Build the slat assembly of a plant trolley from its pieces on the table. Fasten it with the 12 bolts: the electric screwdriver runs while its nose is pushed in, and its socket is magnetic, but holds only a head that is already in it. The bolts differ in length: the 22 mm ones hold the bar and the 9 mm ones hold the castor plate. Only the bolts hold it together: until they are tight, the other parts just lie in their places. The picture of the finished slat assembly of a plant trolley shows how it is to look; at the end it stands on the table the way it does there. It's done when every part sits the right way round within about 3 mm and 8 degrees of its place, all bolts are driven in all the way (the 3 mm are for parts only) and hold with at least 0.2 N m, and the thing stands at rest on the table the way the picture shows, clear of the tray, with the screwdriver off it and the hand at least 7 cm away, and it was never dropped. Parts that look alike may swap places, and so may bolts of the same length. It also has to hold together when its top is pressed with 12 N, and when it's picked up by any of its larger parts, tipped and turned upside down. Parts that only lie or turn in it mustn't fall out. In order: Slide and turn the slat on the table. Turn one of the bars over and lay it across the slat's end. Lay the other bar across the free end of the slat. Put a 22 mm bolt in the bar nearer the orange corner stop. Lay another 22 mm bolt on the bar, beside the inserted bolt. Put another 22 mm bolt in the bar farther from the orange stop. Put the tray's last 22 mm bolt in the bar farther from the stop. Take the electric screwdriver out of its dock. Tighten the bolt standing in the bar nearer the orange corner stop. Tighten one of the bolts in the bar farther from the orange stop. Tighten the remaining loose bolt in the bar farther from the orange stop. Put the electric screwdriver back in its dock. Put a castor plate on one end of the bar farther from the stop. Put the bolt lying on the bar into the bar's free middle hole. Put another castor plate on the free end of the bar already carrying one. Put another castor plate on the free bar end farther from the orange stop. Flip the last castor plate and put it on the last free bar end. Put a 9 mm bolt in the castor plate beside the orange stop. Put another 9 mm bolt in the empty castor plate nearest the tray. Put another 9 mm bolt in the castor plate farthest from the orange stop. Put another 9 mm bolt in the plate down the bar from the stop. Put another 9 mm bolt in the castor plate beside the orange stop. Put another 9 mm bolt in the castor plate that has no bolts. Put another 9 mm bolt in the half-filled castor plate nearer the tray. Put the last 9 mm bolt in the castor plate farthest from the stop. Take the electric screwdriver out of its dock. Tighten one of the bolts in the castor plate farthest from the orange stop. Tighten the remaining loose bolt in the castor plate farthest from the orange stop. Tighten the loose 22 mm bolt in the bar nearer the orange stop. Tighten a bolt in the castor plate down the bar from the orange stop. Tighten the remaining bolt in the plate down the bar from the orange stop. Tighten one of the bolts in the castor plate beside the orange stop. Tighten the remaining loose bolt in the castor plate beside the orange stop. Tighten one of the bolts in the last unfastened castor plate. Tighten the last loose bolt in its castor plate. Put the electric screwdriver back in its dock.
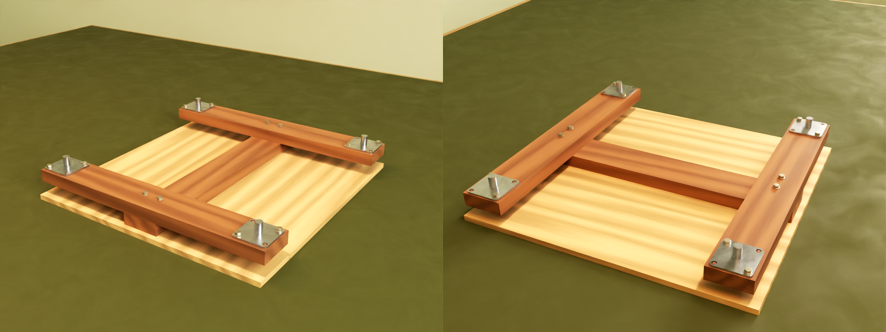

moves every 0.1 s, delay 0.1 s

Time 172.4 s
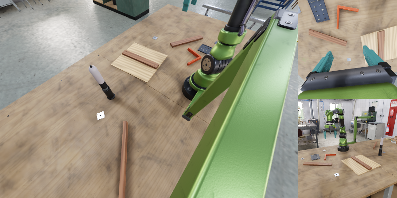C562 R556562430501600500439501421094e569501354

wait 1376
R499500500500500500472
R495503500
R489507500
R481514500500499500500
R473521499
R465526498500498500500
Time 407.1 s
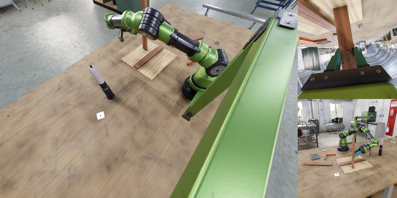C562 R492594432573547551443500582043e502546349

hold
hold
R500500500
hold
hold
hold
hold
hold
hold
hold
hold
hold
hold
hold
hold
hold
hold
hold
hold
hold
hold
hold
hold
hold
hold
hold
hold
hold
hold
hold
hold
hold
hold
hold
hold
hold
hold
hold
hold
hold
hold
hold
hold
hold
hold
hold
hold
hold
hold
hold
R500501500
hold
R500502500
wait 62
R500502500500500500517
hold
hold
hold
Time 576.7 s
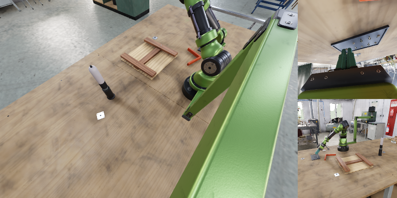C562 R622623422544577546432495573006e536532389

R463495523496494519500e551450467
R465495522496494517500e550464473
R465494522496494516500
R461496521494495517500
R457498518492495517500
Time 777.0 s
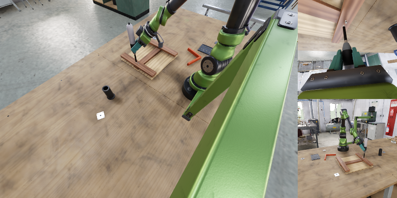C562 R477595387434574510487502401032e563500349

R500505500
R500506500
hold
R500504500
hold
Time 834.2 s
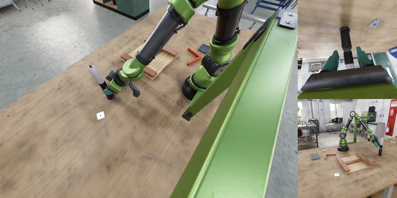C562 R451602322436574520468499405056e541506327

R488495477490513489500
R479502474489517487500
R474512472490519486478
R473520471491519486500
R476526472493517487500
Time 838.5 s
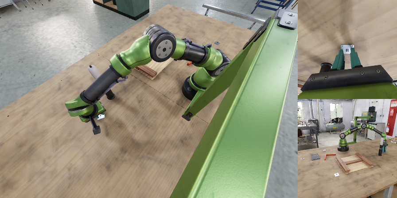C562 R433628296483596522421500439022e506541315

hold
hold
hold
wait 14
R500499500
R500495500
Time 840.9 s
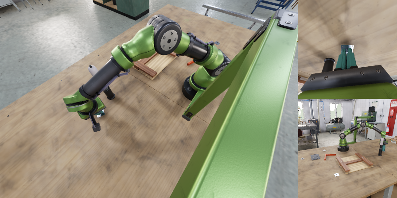C562 R436622298483596522421500438007e508536317

R524490520500498499500
R527492522499498499500
R528493523499498499500
R528493522500498499500
R528493521500498499500
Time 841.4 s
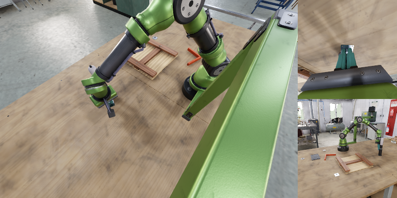C562 R449617309483596520424500435007e518522325

R529493521500498499500
R529493520500498499500
R530494519500498499500
R531493518500497499500
R531493517500497499500
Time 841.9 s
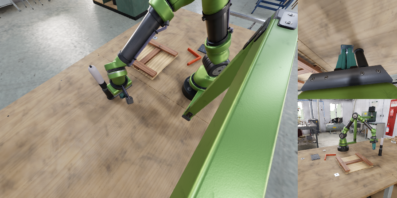C562 R466614320483597519427501432007e531511331

R531493517499498499500
R531493518499498499500
R530493518500497500500
R530494517500497500500
R531495516500497499500
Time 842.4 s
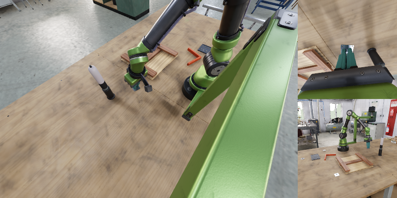C562 R483610330482597517431500428007e547503335

R532496516500496499500
R532496517500496499500
R531495518500496499500
R529495519500495500500
R527497521500494500500
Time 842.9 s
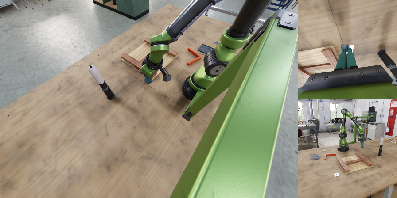C562 R500607340482597515437500422007e566499335

R521500524500493500500
R514502527500492501500
R505504529501491501500
R496507531502491501500
R490510530502492501500
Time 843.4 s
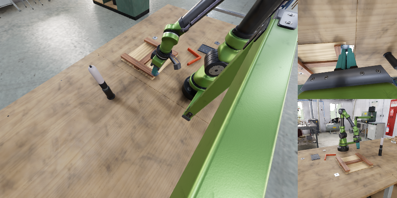C562 R507608354478597512449500414007e576499335

R488512527501494502500
R490513520501496502500
R493512513501497501500
R496510507501498500500
R498507503
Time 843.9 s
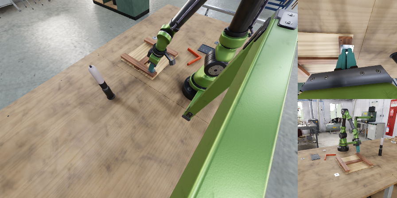C562 R502615365475596512457500410007e563499339

R499504501
R500501500
hold
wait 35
R501500500
R502500499
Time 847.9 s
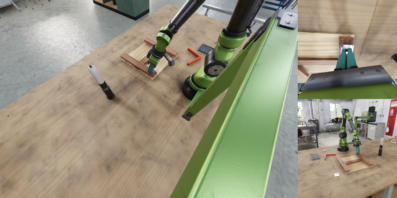C562 R502616365475596512457501409007e561499340

R504501499
R504501499
R504502499500500501500
R503506499
R502507499
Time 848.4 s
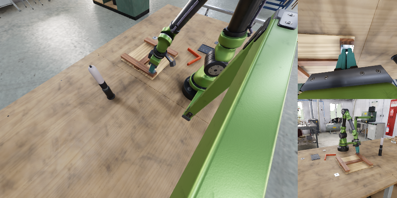C562 R504617365475596512457500409007e562499340

R500504500
R500502500
R500502500
R500503500
hold
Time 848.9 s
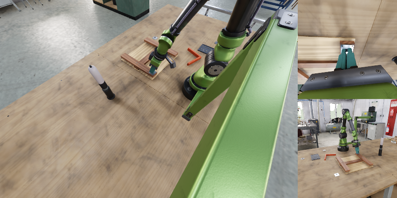C562 R504619365474596512458500409007e560500341

R500501500
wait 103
R500501500500500500515
R500501500500500500513
hold
hold
hold
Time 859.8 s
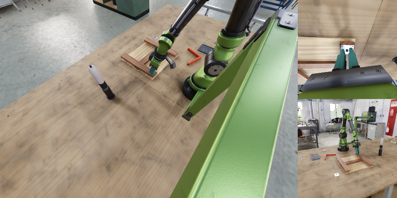C562 R504620365474596512458500409021e559500341

hold
R500499500
R500495500
R500489503500501500500
R499482510501505501500
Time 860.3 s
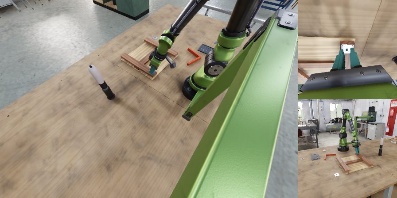C562 R504618365474596512457500410020e560500341

R498477519503509502500
R497473531505514504500
R497473541506519505500
R499477548507522505500
R502482552508524506490
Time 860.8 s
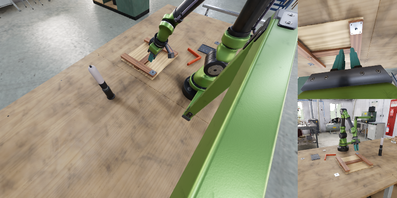C562 R503605380473593526436503423020e569499339

R507488555509524506500
R511493557510524506500
R514499557510523506500
R517503555509522505500
R521507552509521505500
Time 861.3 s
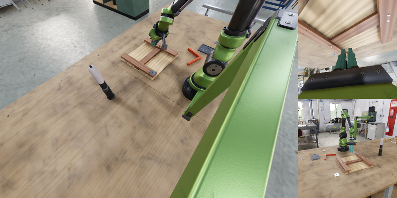C562 R508601411480584551409504459010e563499343

R524510548509519505500
R522512538507516504500
R517511528506512503500
R511509516504507501500
R505507507502503500500
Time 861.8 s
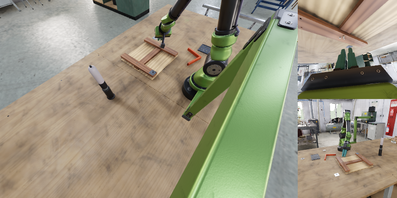C562 R519606432492575566401500488010e550503350

R502504503
R501502500500501500500
hold
hold
hold
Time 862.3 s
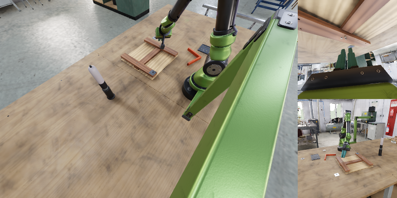C562 R520608433494574567400500490010e547504352

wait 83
R500505500502500500500
R500510500504500500500
R500516500505501501500
R499519500506501501500
R499518500506500501500
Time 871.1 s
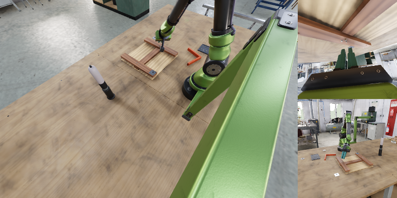C562 R520612433494571570400501491010e544506355

R500515499
R500510499
R499506499
hold
R500501500500500500500
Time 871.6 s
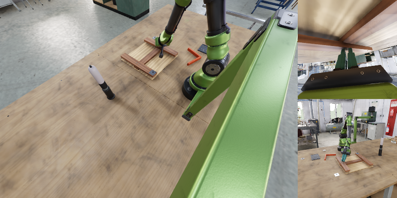C562 R520619432493567574400500491010e539510360

R500501500500500500491
hold
hold
hold
hold
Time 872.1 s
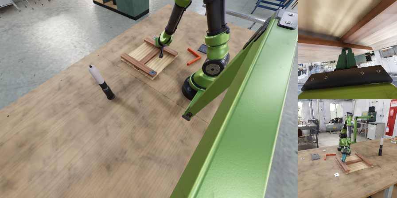C562 R520619432493567574400500491006e539510360

hold
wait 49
R501499499
R501495498
R504490495499499497500
R507486488497498494500
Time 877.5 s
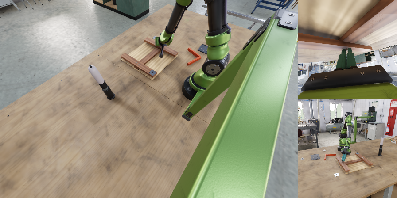C562 R520617432493567574400500491006e540509360

R511484481495496491500
R515485475493495488500
R517486471491494487500
R517489470490493486500
R517491470489492485500
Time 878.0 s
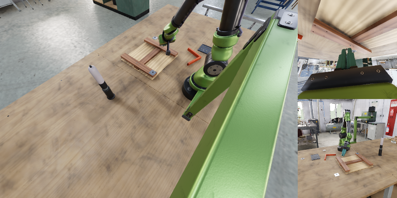C562 R528609419501576565404518480006e552502348

R517492471489491484500
R515493473487490483500
R514494475485489482500
R512494478483488481500
R507495487480485480500
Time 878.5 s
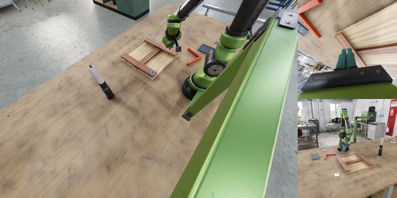C562 R536605405516587548419539456006e566499341

R503496495477483479500
R497500507475483480500
R489504520474482481500
R483506531475483483500
R480507537477484486500
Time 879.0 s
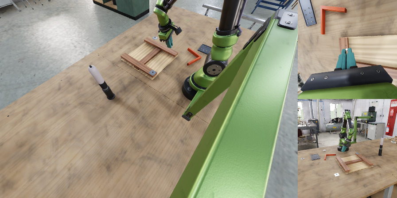C562 R534605408540591515453534419006e551502349

R478508540479485489500
R476509541480487492500
R477510538483490493500
R480512534486491495500
R484514526489493496500
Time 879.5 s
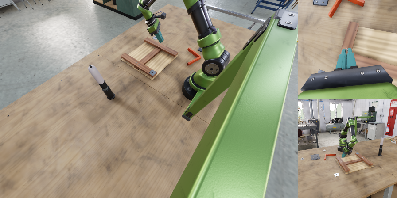C562 R522610429555583493477506403006e528523373

R489514518493495498500
R494511510497497499500
R498508504
R500504501
R501501501500500500500
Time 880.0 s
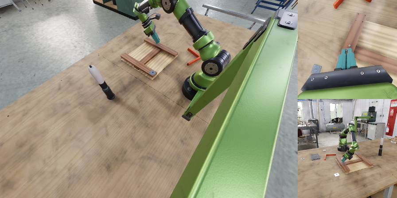C562 R518616436558580488483497401006e523538383

hold
R500500500
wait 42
R500501500
R500503500
R499505500
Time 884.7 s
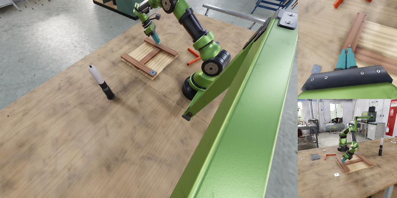C562 R518616436558580488483497401006e523538383

R499505500
R499503500
R500502499
hold
R501501499
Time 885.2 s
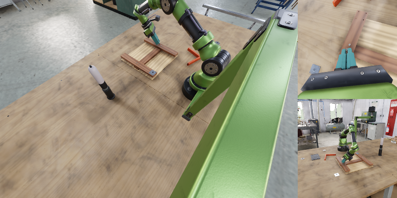C562 R518618436558581488483498401006e523539383

R501501500
hold
R499501501
R499501500
hold
hold
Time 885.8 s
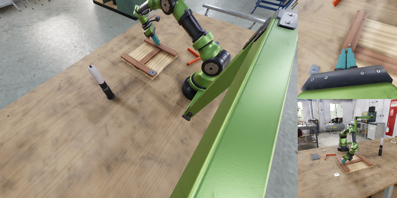C562 R518618436558580488483497401006e522540383

R500501500
hold
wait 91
R500501499
R499502499500500500514
R499501500500500500504
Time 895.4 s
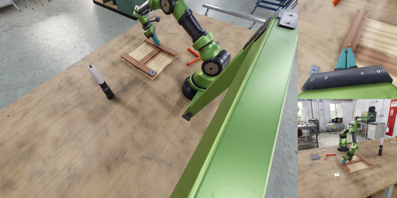C562 R518619436558580488483498401006e523539383

hold
R499496500
R499492502501502501527
R499490507506506502500
R498491513511511504500
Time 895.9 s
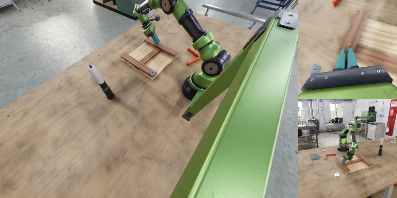C562 R517617436557581488481499402010e523539383

R497493520516517507500
R496497525520523510500
R495500529522527512500
R495502532523529513500
R496503532522531514500
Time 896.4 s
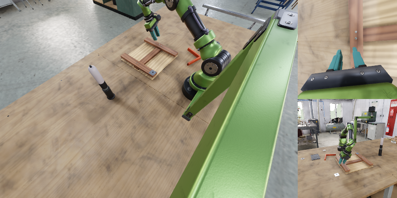C562 R515615449540592499443524422034e526536385

R497504531521532516500
R498503531520532517500
R498503530518532518500
R498504529515530518500
R499505527513527516500
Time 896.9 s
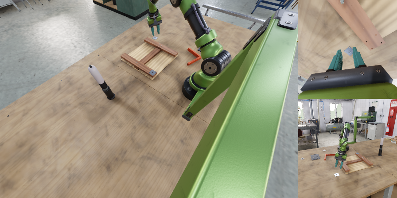C562 R514617466515597518404518479034e530535387

R500508521509521513500
R500510514506515510500
R499509508504508506500
R499507503
hold
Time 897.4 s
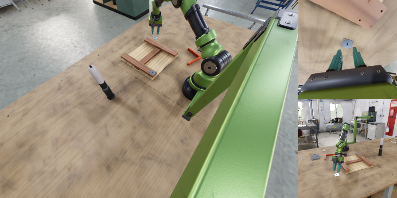C562 R513621474503596528400500510034e532536390

R500501500500500500500
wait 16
R500501500500500500488
R500504499
R500509499
R499513500
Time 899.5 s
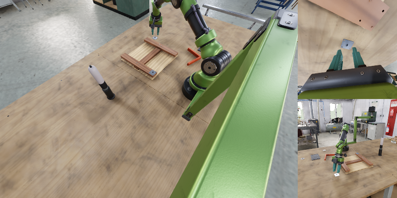C562 R513622474503596528400500509026e532537390

R499514501
R499511500
R500507500
R500503500
hold
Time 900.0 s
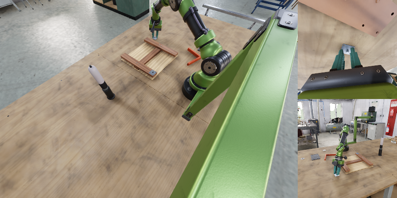C562 R513628474503596528400500510022e531540391

R500500500500500500478
hold
hold
hold
hold
hold
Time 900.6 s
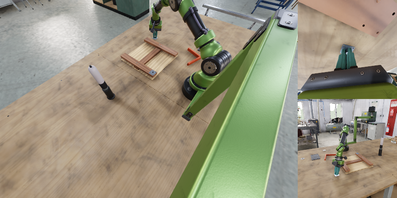C562 R513629474503596528400500510006e531540391

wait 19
R500499500
R500496500
R499491499500499500500
R496485497499495500500
R491481494498490499500
R485479491497484498500
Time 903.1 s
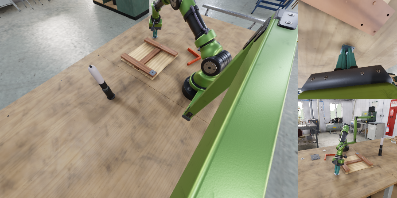C562 R512625474502596527400501506007e532538390

R479481486496478497500
R475484482496473496500
R473486479496469496500
R472486477495467497500
R472487476495467497500
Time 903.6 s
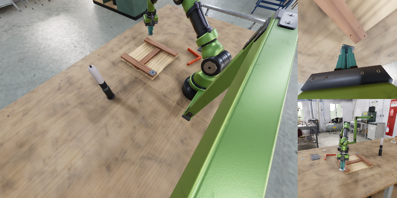C562 R501615466497598521407506463007e533533387

R473488476496467498500
R473490475496466498500
R474492474496465498500
R474492473496465499500
R475492473496465500500
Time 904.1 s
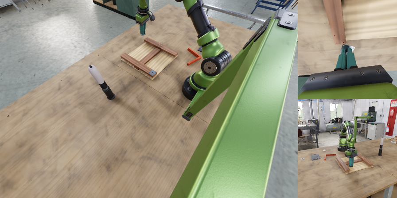C562 R486609452493599509449504414007e533531385

R477493471496464500500
R477496470497463501500
R477498469497463502500
R478500468496463502500
R479502468496463502500
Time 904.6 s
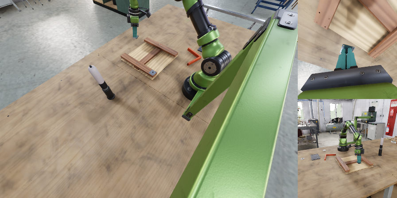C562 R473606436490599496515498401007e532530384

R480503468497463503500
R481504468497464504500
R482505468496464504500
R482507467496464505500
R484510468496466506500
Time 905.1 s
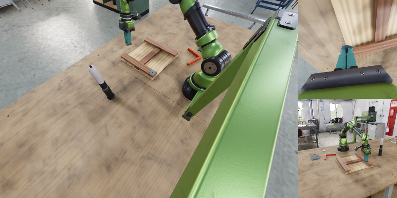C562 R462608418492598483575495435007e528533384

R488512471496469505500
R492513478497476504500
R495512485498483503500
R498510492499491502500
R498507496500497501500
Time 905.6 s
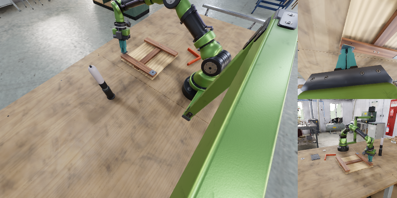C562 R456614404496596473598499481007e524538384

R499504500
R500501500500500500500
hold
hold
hold
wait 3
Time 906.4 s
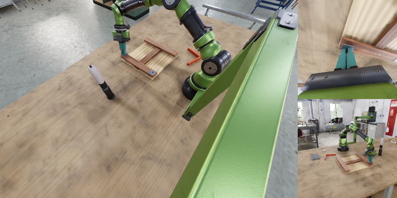C562 R456616403495596473599500483007e524538384

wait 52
R499500501499499500500
R499503502498499500500
R500508501
R500509501
hold
R500502500
